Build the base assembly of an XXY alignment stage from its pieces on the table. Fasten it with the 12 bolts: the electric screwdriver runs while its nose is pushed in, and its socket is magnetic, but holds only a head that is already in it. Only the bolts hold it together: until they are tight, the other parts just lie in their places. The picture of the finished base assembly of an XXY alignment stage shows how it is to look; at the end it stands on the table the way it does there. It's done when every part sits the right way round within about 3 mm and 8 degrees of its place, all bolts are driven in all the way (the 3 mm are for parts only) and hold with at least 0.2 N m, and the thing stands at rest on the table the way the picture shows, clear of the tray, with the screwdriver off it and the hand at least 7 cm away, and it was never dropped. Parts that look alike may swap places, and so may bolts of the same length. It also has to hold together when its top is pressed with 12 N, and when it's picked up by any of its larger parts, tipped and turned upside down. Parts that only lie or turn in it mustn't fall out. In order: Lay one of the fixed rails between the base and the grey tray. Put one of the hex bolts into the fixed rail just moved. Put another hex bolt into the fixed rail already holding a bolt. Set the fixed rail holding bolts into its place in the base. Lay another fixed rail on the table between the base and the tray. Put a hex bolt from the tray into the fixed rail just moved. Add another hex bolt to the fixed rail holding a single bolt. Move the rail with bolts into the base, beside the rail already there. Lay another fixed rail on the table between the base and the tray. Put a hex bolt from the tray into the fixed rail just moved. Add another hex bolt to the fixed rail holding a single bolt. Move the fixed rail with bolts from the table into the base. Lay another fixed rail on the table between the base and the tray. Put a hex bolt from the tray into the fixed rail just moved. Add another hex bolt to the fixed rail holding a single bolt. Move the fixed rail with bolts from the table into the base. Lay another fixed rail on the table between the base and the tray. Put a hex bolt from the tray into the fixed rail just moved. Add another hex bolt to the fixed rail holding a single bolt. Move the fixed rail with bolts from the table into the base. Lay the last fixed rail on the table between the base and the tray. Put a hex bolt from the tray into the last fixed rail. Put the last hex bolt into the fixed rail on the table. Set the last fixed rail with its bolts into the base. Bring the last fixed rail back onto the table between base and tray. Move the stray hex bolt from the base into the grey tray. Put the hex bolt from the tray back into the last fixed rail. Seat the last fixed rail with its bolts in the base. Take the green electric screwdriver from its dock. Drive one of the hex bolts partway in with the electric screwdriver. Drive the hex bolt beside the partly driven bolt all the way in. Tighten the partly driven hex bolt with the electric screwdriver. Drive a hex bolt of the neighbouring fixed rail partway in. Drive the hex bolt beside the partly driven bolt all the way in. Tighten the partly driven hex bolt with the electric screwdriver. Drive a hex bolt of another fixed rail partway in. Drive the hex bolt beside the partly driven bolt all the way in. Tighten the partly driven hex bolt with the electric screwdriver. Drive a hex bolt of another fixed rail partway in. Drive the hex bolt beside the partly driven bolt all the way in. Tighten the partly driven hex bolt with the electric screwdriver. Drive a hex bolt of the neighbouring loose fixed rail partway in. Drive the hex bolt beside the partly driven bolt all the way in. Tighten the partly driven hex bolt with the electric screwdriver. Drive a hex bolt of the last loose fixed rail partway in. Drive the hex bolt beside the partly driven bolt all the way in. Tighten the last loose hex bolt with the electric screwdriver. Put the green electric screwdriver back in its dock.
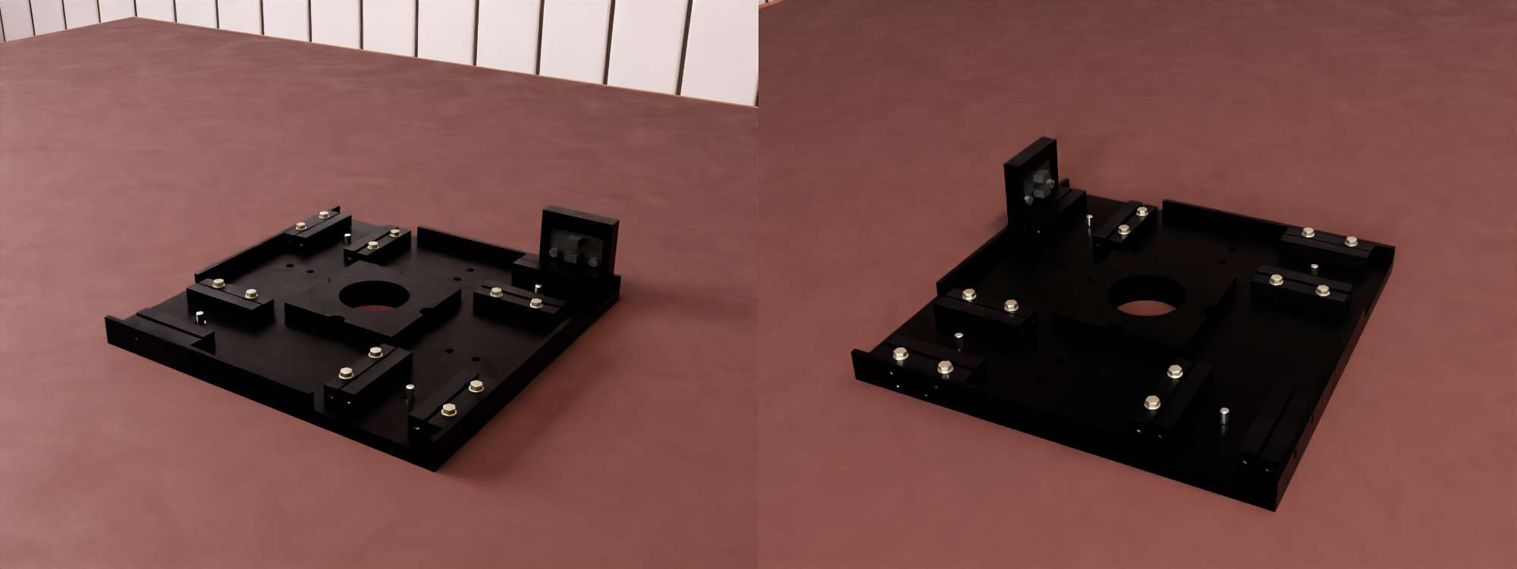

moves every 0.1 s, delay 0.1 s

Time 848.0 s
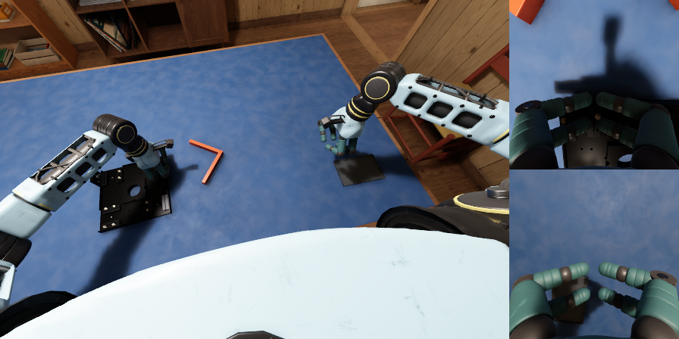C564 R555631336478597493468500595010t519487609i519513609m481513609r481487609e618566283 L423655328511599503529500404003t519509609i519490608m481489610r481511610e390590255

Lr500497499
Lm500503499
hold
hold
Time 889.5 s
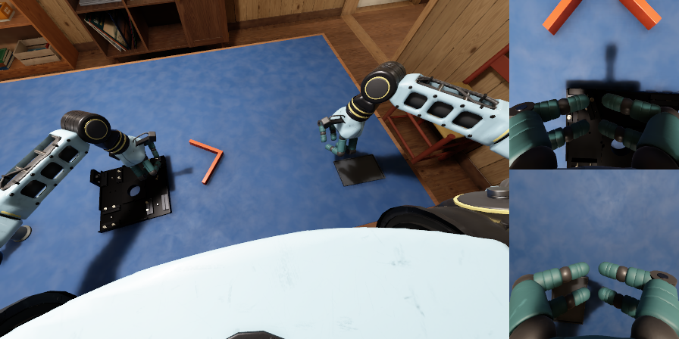C564 R555631336478597493468500595010t519487609i519513609m481513609r481487609e618566282 L421645327530595511534500406013t519516607i519487605m481487606r481513606e385586246

L497494501511490475500
L496495500511490475500
L496497499512490475500
L495499498513490475500
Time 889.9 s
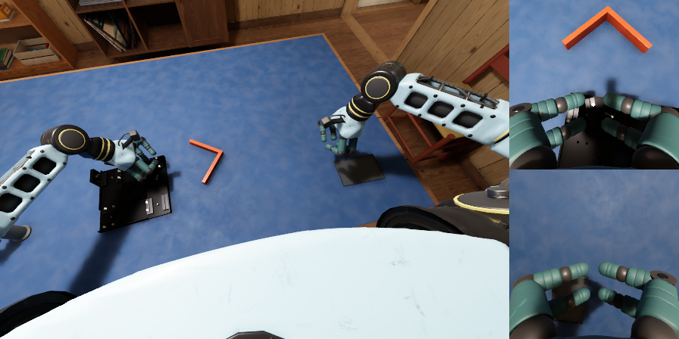C564 R555631336478597493468500595010t519487609i519513609m481513609r481487609e618565283 L421643327552582526544500410020t519518609i519482609m481482609r481518609e382585238

L494501497514490475500
L493502497514491476500
L493502497514491477500
L494502497514491479500
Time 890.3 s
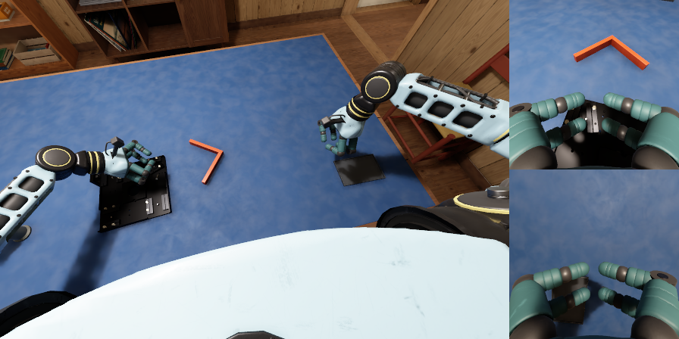C564 R555631336478597493468500595010t519487609i519513609m481513609r481487609e618566283 L419643327567561542552500415020t519518609i519482609m481482609r481518609e383588231

L495502497513492482500
L495502498510494486500
L497502498507495490500
hold
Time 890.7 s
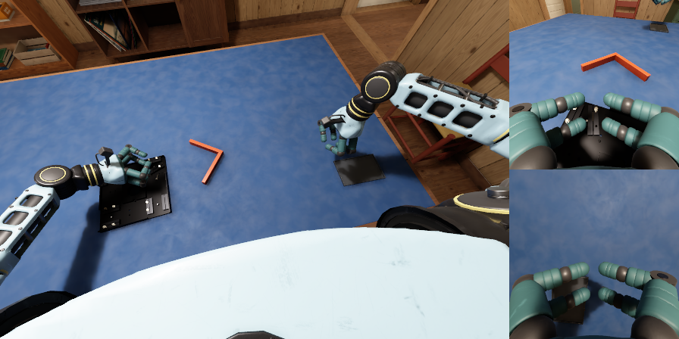C564 R555631336478597493468500595010t519487609i519513609m481513609r481487609e618566283 L418643327573544553559501419020t519518609i519482609m481482609r481518609e386593226

hold
hold
hold
hold
hold
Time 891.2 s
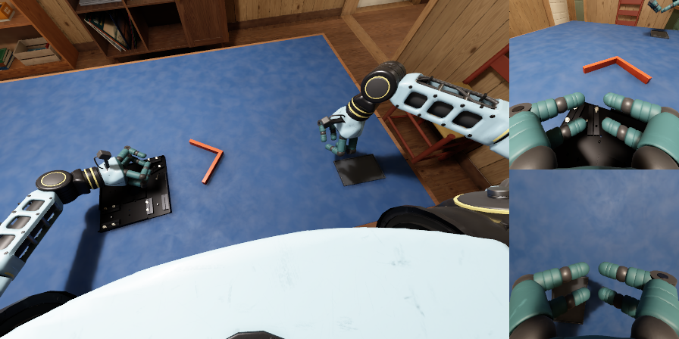C564 R555631336478597493468500595010t519487609i519513609m481513609r481487609e618566283 L418643327573541555560500420020t519518609i519482609m481482609r481518609e387594226

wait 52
L500500499i500501500m500501500r500499500
L501502500t500499500m500500501r500500501
L501504500
L502508500
L502511500
L502512500
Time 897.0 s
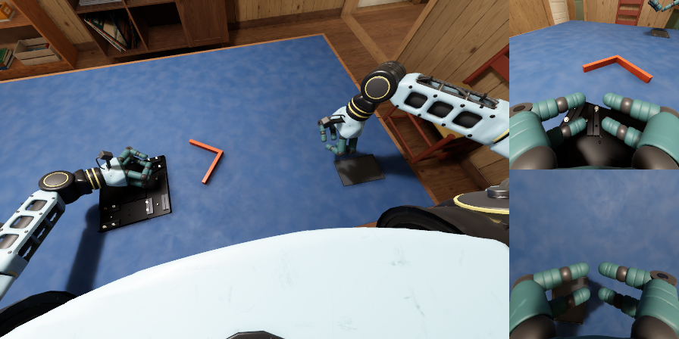C564 R555631336478597493468500595010t519487609i519513609m481513609r481487609e618566283 L418645327573541555560500420019t519517609i519483609m481482610r481518610e388595226

L501511500
L501509500r500500499
L501507500m500500499
L501505499
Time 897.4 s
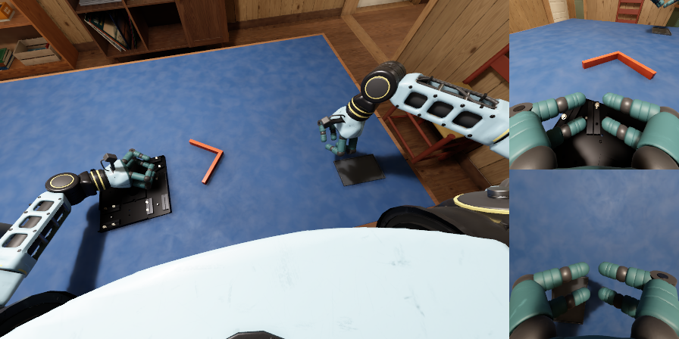C564 R555631336478597493468500595010t519487609i519513609m481513609r481487609e618566283 L418648327573541555560500420019t519517609i519483609m481482610r481518609e389597227

L500503499
hold
hold
hold
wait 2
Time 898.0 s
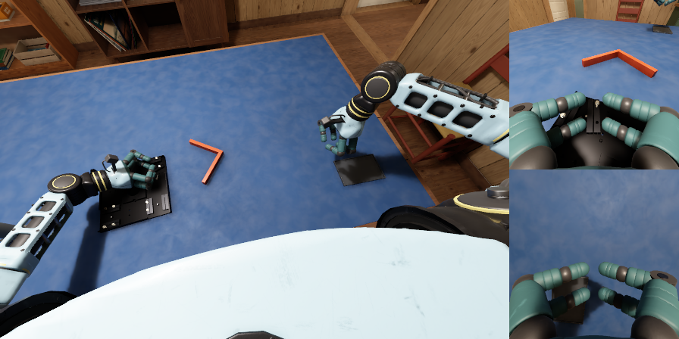C564 R555631336478597493468500595010t519487609i519513609m481513609r481487609e618566283 L418649327573541555560500420019t519517609i519483609m481482609r481518609e390597228

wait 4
L500500499
L500501499
L501501499
L501501499
L501501500
hold
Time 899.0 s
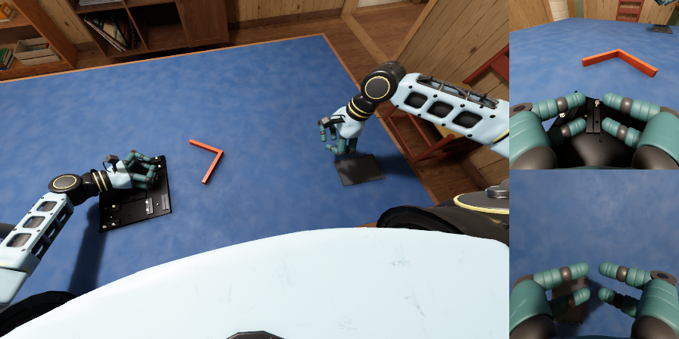C564 R555631336478597493468500595010t519487609i519513609m481513609r481487609e618566283 L418650327573541555560500420019t519517609i519483609m481482609r481518609e390597228

L500501499
L500501499
hold
Lm500500501
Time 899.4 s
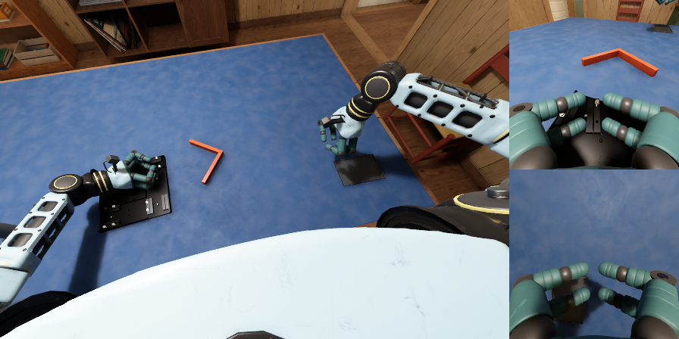C564 R555631336478597493468500595010t519487609i519513609m481513609r481487609e618566283 L418650327573541555560501420019t519517609i519483609m481482608r481518609e390598228

hold
hold
hold
hold
